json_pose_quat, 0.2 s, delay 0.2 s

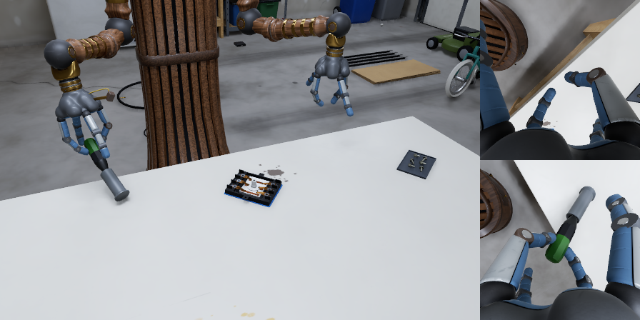R 516 -426 123, 26 10 -96, 32 -95 -1, 28, tips 0 -24 178, 116 0 177, 0 23 179, -115 0 177. L 490 432 130, 0 0 -100, 0 100 0, 33, tips 0 26 179, 146 0 157, 0 -26 179, -144 0 159. Base. Camera 1609 -367 745, -77 31 -56, 36 93 1
{"right": {"position": [0.516, -0.426, 0.123], "rotation": [0.030, -0.977, -0.161, -0.138], "gripper": 0.028, "thumb": [0.000, -0.024, 0.178], "index": [0.116, 0.000, 0.177], "middle": [0.000, 0.023, 0.179], "ring": [-0.115, 0.000, 0.177]}, "left": {"position": [0.490, 0.432, 0.130], "rotation": [0.002, -0.002, 1.000, 0.002], "gripper": 0.033, "thumb": [0.000, 0.026, 0.179], "index": [0.146, 0.000, 0.157], "middle": [0.000, -0.026, 0.179], "ring": [-0.144, 0.000, 0.159]}, "base": [0.000, 0.000, 0.000]}

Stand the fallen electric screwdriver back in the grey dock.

{"right": {"position": [0.550, -0.414, 0.154], "rotation": [0.025, -0.979, -0.167, -0.111], "gripper": 0.013, "thumb": [-0.002, -0.009, 0.170], "middle": [0.010, -0.001, 0.164]}, "left": {"position": [0.490, 0.432, 0.129], "rotation": [0.002, -0.002, 1.000, 0.001], "ring": [-0.146, 0.000, 0.157]}}
